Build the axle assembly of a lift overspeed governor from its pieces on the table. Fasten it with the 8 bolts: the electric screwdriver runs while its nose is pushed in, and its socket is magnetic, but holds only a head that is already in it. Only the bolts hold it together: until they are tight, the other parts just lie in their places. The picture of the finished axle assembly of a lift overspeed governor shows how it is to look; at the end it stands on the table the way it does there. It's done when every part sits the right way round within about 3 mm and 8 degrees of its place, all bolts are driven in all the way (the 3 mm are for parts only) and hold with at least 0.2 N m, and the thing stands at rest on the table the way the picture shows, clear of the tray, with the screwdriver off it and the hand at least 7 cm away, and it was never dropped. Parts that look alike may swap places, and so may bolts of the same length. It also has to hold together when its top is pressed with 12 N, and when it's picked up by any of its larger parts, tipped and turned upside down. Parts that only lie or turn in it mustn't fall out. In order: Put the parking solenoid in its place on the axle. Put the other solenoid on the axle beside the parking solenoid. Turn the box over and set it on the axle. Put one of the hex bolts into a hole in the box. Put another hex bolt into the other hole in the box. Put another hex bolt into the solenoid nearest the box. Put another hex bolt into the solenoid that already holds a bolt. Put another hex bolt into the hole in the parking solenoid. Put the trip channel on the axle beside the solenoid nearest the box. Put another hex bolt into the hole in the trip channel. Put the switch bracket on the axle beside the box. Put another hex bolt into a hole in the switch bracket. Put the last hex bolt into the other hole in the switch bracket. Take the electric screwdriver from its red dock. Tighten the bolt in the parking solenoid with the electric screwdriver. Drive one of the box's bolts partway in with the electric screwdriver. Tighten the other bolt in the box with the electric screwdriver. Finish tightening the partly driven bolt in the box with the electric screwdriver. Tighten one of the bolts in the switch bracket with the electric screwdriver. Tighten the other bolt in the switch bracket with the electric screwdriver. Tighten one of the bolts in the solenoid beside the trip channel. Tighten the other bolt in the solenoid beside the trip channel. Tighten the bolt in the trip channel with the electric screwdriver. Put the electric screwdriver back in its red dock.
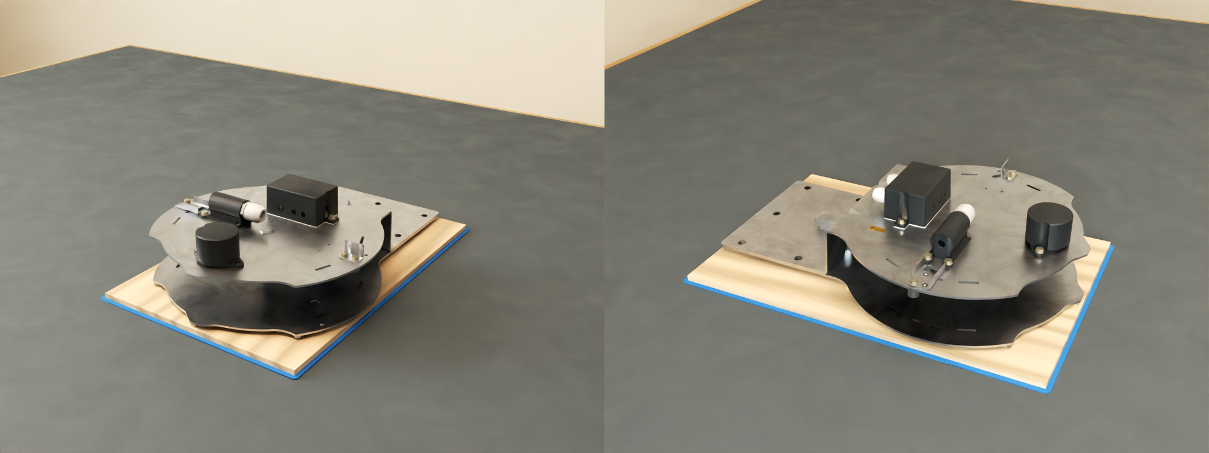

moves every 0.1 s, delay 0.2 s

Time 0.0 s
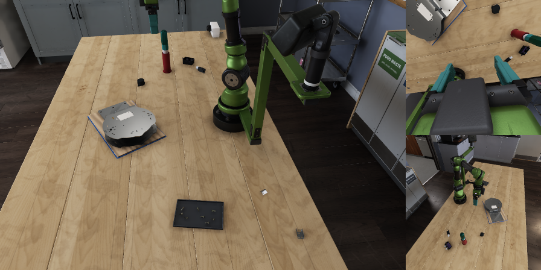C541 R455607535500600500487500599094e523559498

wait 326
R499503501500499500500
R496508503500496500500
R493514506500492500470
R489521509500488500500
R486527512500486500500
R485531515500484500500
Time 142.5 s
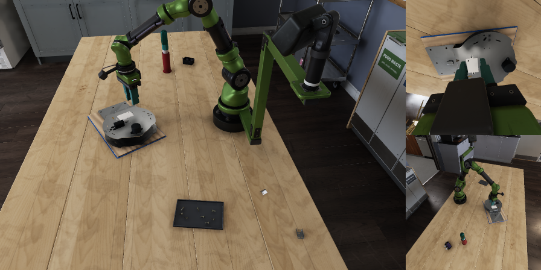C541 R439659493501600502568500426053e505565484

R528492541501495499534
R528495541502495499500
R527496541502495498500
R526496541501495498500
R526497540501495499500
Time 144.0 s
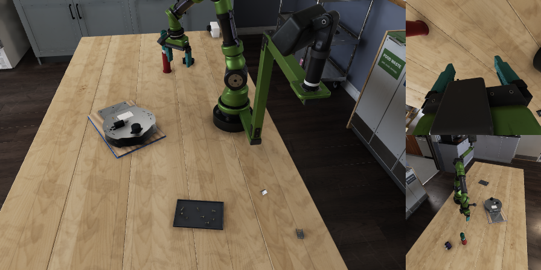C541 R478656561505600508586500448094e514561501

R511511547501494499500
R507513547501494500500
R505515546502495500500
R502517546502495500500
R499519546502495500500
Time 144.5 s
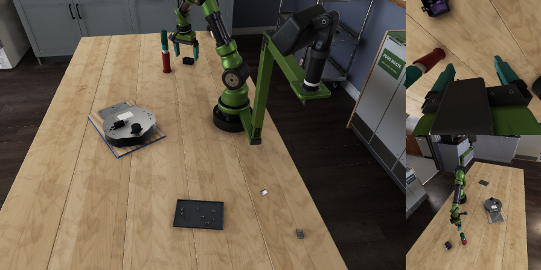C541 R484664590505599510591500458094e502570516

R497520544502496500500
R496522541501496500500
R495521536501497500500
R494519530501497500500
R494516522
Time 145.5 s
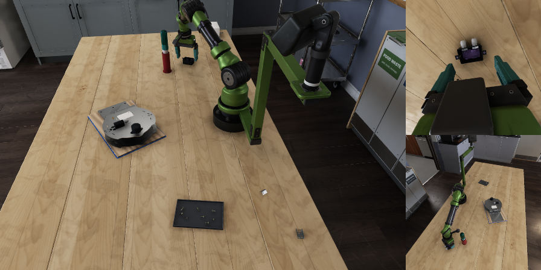C541 R482680618505599513594500466094e494591541

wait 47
R500500500500500500490
R500501501
R499503502
R499505502
R500506502
R500506501
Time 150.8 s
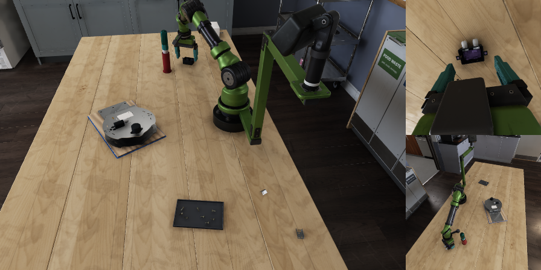C541 R482681619505599513594500466084e494592542

R500505500
R500505500
R500505500
R500505500
R500505500
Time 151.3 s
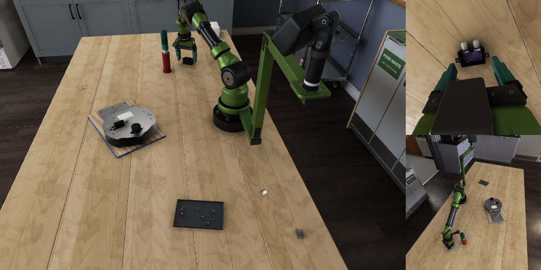C541 R482684619505599513594500466084e493594543

R500505500
R500505500
R500506500
R500505500
R500504500
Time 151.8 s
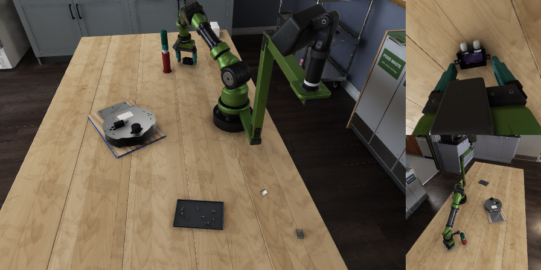C541 R481687619505599513594500466084e493595544

R500504500
R501504500
R501503500
R500503500
R499503500
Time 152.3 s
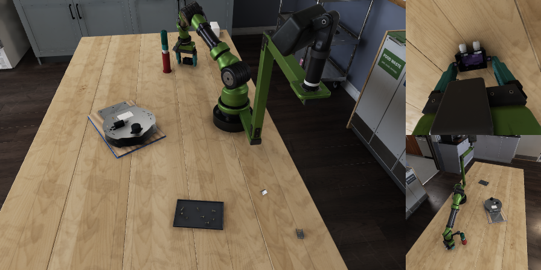C541 R482689619505599513594500466084e493596544

hold
R500500500
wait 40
R500499500
R500499500500500500460
R500499500500500500460
R500500500500500500460
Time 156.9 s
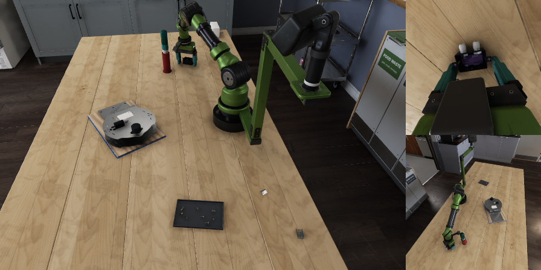C541 R482689619505599513594500466084e493596544

R500500500500500500460
R500500500500500500460
R500500500500500500490
R500500500500500500490
R500500500500500500490
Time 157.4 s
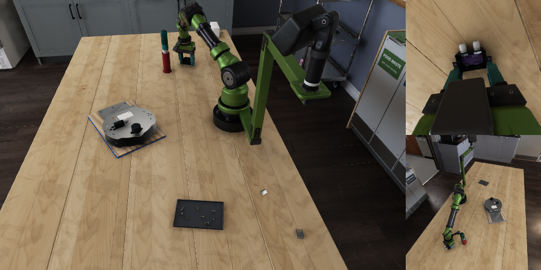C541 R482689619505599513594500466056e493596544

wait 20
R500499500
R500493500
R500487499
R500484497
R500485492
R500489484500499500500
R500493476
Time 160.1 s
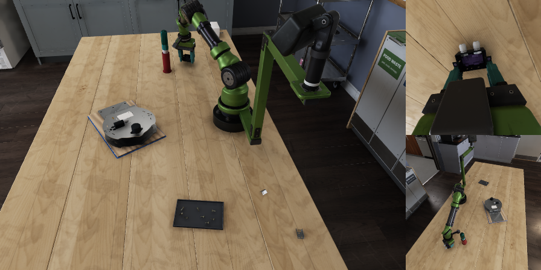C541 R482683617505599513594500466056e493592541

R498495467500499500500
R495495460500498500500
R492495457499498500500
R489495456499498499500
R484496457500497499500
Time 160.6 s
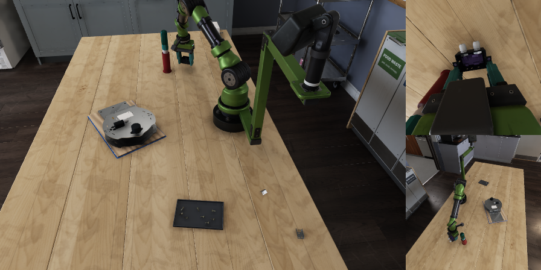C541 R480679598504599513595500469056e494580528

R479497459500497500500
R474498462499498500500
R470498466499497500500
R467498468500497500500
R465499470500498500500
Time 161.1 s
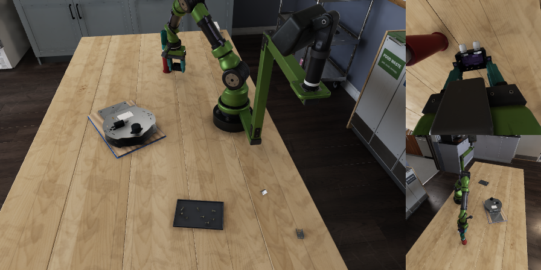C541 R467678577504599514597500474056e493574513

R461501472499497500500
R457502473499497500500
R456503473500497500500
R457503473
R458503474500498501500
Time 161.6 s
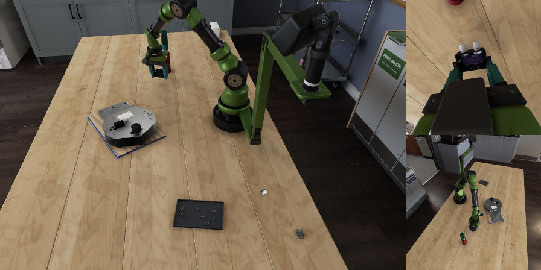C541 R443678559504599514598499480056e485577504

R459503475500497501500
R460504475500497500500
R462505475500497500500
R466506476500497501500
R471507477500498501500
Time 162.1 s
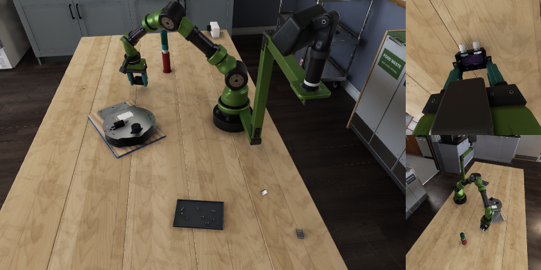C541 R423680546503599514599499484056e476585498

R478508481
R485509487500499500500
R492510493
R496510497
hold
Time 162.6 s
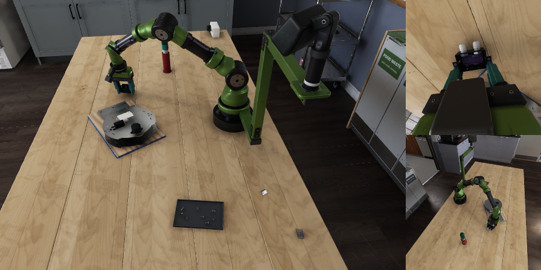C541 R413685537502599514599500486056e471592495

R500502501
hold
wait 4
R500501500
R499504500
R499505500
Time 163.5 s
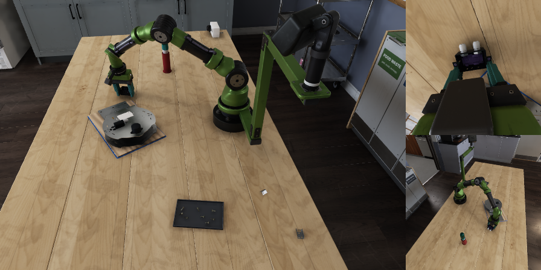C541 R412687537502599514599500486056e470593495

R500505500
R500504500
R500503500
R500502500
R500503500
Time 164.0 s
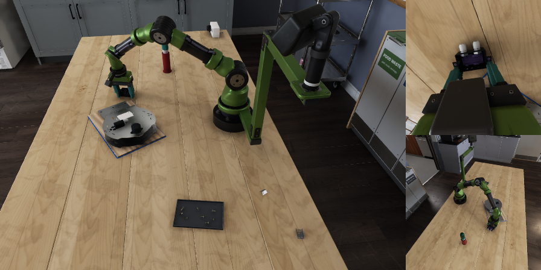C541 R412689537502599514599500486056e469594495

R500504500
R500500500
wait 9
R500500500500500500514
R500500500500500500508
hold
hold
hold
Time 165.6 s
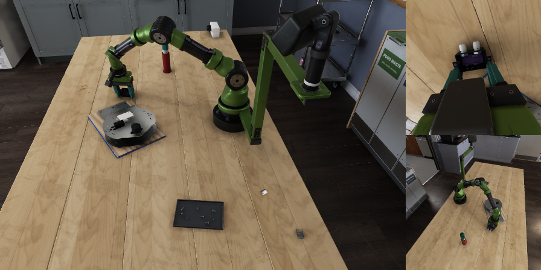C541 R412689537502599514599500486061e469594495

hold
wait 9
R500496500
R500490500
R500484501
R500481502499500500500
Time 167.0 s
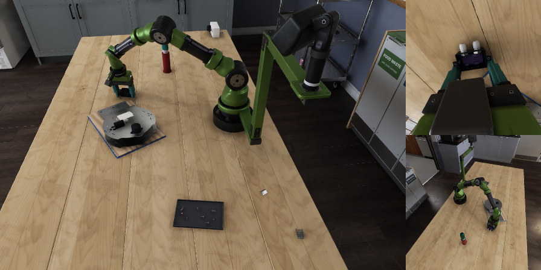C541 R412686537502599514599500486064e470593495

R500484502497500500500
R500491503495500501530
R500496504492500502500
R501497505489500502500
R501497505486500502500
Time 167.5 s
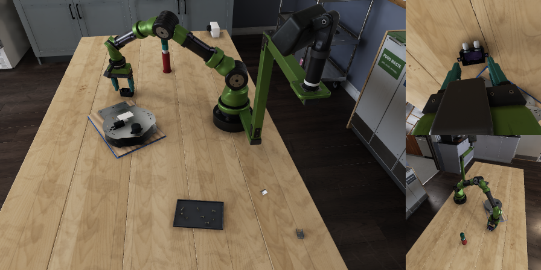C541 R412680539501600506599500486064e472590499

R500497505484500502500
R500498506484500502500
R501499506483500502500
R502499506483500502500
R501498505484500503500
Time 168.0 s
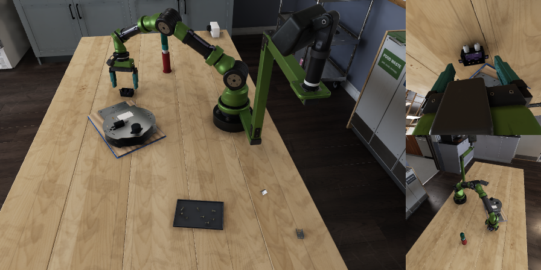C541 R412679542497597477599499486094e473594514

R501498504486500503500
R501498504488500502500
R501500504491500501500
R501503503494500501500
R501503501497500500500
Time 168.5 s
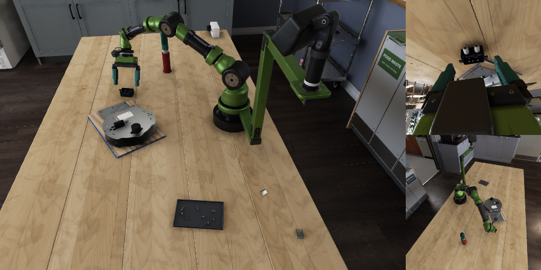C541 R413678545494588453599500487094e474601526

hold
hold
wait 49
R500500501500500500490
R499501501
R499504501
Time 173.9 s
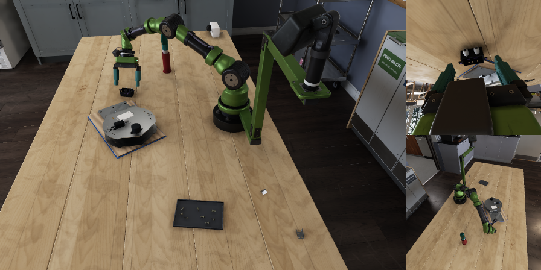C541 R413679545494587451599499486094e474602527

R500505501
R500506501
R500506500
R500505500
R500505500
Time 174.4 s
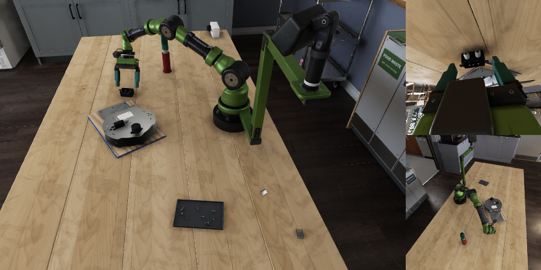C541 R413682545494587451599499486084e473604528

R500505500
R500505500
R500505500
R500505500
R500505500
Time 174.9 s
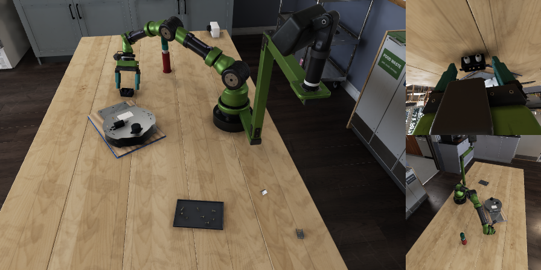C541 R413684545494587451599499486084e473605528

R500505500
R500505500
R500505500
R500504500
R500503500
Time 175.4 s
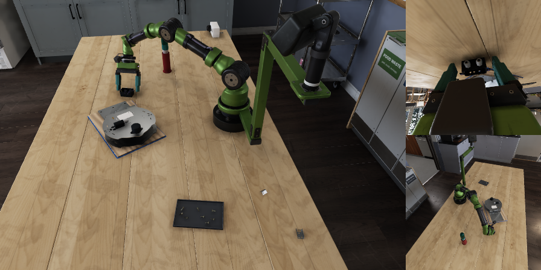C541 R413687545494587451599499486084e472607528

R500503500
R500503500
R500503500
R500500500
hold
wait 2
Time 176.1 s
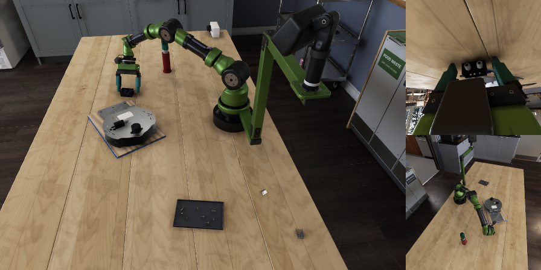C541 R413688545494587451599500486084e472607529

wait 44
R500499500500500500460
R500499500500500500460
R500500500500500500460
hold
R500500500500500500460
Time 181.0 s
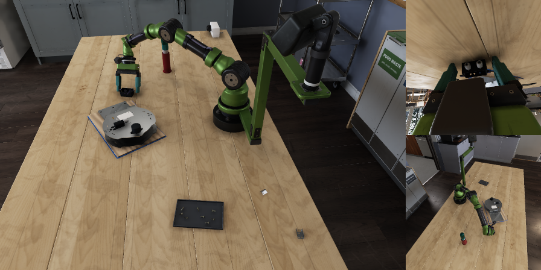C541 R413688545494587451599499486065e472607529

R500500500500500500460
R500500500500500500490
R500500500500500500490
R500500500500500500490
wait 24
R500496500
R500488500
R500480500501501500500
R500475500503502499500
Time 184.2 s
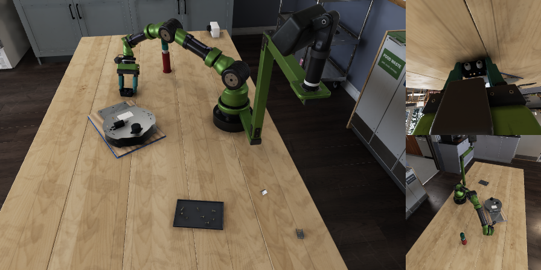C541 R413686545494587451599499486055e473606528

R501473500506503499500
R502474502510505498500
R503475503512506497500
R504475503514507497500
R505478503515508496500
